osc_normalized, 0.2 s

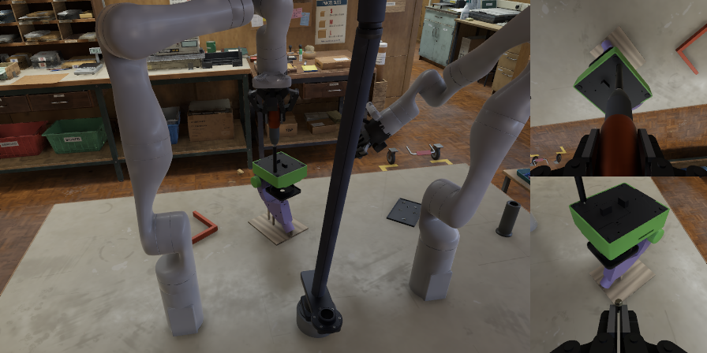R 365 -173 274, 13 73 -67, 98 -18 0, 2. L 337 45 435, 31 -6 -95, 18 98 -1, 34. Camera -644 199 813, 86 -11 -50, -14 -99 -3

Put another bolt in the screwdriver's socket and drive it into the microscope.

[0.000, 0.000, 0.000, 0.000, 0.000, 0.000, 1.00, 0.003, 0.000, -0.005, 0.000, 0.000, 0.000, 1.00]
